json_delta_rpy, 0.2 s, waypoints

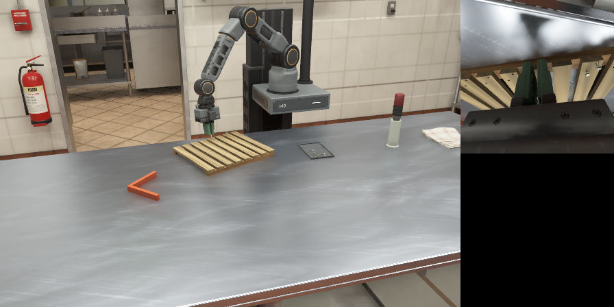R 291 -420 47, 14 4 -99, -35 94 -1, 6. Base. Camera 1879 -716 638, -89 22 -40, 25 97 -2

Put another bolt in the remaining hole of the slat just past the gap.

{"arm": {"position": {"x": 0.6, "y": -0.8, "z": -2.1}, "grip": 0.00}}
